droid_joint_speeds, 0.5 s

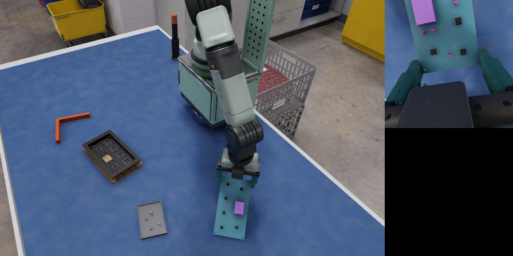R joints -49 51 22 106 -27 35 41, 179 383 856, -8 -9 -99, 73 -68 0, 90. Camera 575 795 1602, -37 -62 -69, -86 51 0

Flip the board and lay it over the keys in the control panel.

[0.11, 0.18, 0.20, -0.51, 0.09, 0.90, -0.59, 0.15]
